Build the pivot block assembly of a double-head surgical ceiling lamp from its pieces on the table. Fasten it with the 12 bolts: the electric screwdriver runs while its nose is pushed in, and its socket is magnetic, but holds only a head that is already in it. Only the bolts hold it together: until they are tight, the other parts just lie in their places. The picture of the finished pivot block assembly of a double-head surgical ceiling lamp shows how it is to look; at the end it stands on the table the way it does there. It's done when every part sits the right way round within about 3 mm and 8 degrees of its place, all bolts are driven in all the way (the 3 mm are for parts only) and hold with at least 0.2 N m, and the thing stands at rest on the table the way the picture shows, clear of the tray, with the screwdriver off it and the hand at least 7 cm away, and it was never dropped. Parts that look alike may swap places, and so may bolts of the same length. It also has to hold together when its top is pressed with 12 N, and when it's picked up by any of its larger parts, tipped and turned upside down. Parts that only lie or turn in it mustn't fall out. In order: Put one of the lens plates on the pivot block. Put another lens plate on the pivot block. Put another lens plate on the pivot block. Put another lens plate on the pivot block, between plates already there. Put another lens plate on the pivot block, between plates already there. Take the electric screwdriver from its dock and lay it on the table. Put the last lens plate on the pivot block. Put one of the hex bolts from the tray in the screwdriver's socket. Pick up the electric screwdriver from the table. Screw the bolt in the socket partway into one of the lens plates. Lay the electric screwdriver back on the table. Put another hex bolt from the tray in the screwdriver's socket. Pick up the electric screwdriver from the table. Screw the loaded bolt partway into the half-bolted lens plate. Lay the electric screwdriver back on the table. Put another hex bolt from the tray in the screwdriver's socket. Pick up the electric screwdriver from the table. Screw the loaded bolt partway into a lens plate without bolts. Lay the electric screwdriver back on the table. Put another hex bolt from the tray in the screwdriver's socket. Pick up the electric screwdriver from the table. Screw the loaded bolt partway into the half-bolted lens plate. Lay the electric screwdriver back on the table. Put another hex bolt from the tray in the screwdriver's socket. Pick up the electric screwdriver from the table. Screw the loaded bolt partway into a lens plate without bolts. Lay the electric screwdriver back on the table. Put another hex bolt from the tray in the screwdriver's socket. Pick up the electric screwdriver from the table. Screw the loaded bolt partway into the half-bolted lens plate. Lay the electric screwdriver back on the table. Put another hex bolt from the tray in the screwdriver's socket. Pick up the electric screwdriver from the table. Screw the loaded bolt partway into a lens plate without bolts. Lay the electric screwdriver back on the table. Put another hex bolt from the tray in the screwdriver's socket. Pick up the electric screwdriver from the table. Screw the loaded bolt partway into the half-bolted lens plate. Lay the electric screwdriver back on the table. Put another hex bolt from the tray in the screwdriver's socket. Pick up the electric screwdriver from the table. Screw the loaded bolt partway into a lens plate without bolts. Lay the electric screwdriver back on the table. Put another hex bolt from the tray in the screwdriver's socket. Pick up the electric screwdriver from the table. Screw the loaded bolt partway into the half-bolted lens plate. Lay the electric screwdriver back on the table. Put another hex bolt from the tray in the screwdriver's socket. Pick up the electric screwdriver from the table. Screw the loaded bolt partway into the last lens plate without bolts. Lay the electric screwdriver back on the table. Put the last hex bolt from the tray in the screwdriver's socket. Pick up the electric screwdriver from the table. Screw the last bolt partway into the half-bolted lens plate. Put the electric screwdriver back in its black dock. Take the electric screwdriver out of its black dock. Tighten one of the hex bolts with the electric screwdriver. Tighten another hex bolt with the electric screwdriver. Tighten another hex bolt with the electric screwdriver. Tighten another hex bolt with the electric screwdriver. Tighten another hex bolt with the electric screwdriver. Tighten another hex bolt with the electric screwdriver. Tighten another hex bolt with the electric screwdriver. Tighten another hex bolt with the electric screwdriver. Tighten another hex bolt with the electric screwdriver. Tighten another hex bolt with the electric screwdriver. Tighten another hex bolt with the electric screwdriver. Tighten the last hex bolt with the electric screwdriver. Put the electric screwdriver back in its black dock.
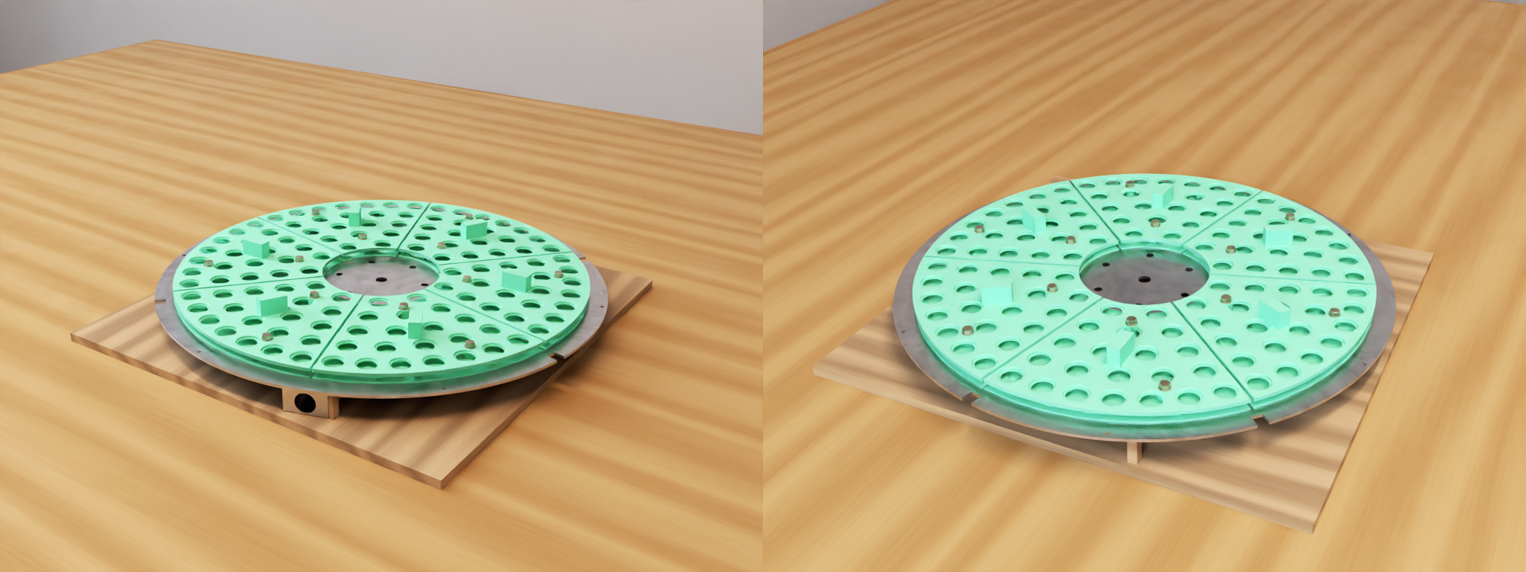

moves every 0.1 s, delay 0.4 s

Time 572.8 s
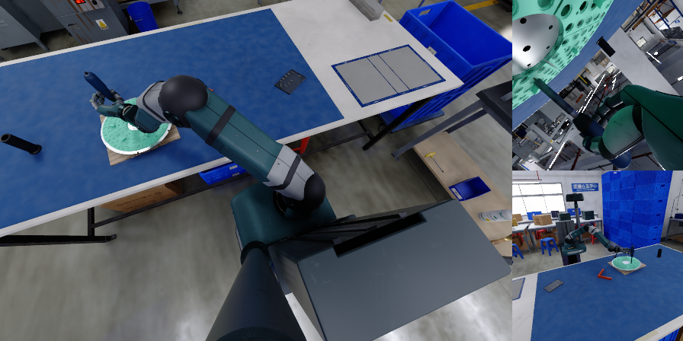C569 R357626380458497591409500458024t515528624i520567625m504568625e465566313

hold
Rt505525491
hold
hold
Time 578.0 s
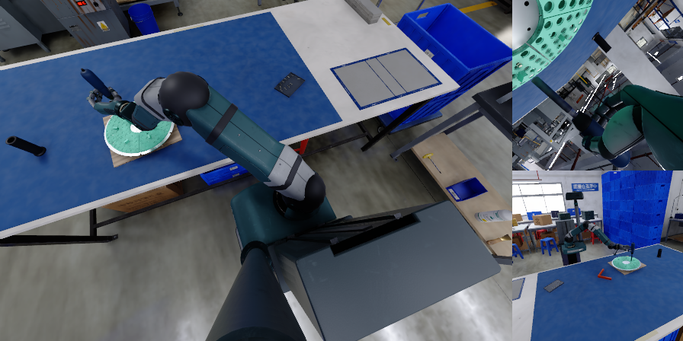C569 R357621380458498591409500458024t516528624i521566625m505567625e466564312

R537503512484506499500
R538506512483506499500t502525491
R539506511483507500500
R539505510482508500500
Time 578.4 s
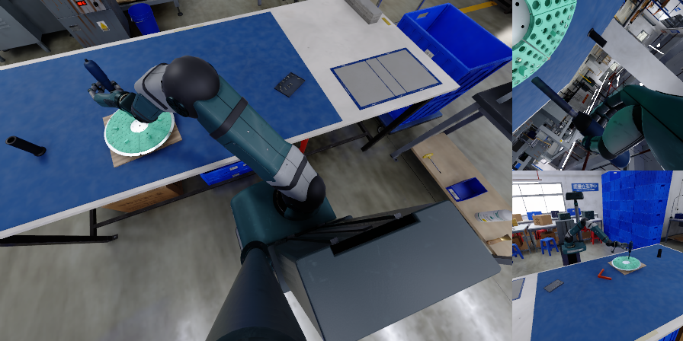C569 R365617382461510591408496461024t515528624i521566625m505567625e472556311

R538505509482508500500
R536505508482509500500
R536505508482509501500
R536504507481510501500
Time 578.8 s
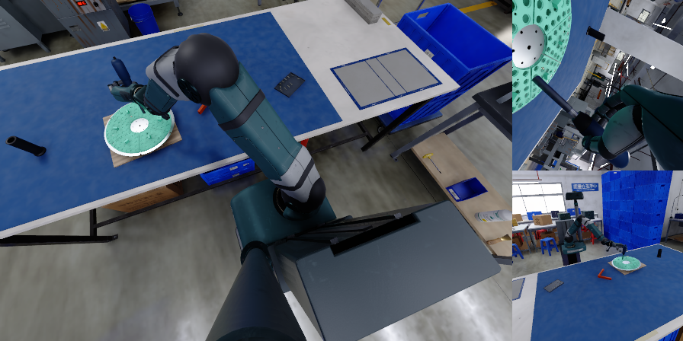C569 R382621386469532590405488472024t516528624i521566625m505567625e481548311

R537504506481511501500
R536504505481512501500
R536505505482512501500
R536504505482513501500
